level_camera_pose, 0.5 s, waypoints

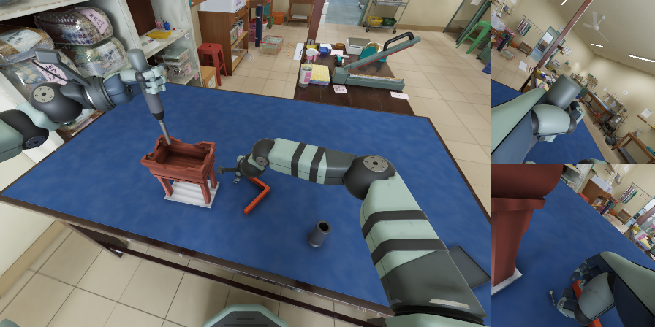R -31 573 457, -26 97 1, 6 0 100, 6, tips 15 26 90, 15 53 92, 5 37 62, -8 34 56. L -154 177 380, 97 -3 -22, -22 1 -98, 0, tips 29 -55 86, 17 -33 55, 4 -33 55, -8 -30 51. Base. Head 0 48. Camera 1373, 0 75 67, 100 0 0
R492643364474597501506500600006t500500500i500500500m500500500r500500500 L462544345597497478478501402000t500500500i500500500m500500500r500500500 B500500500 E500500

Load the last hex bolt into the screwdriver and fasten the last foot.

R492647363477597500501500600006 L462544345598498478478501402000t499499499i500494493m500493493r500491494
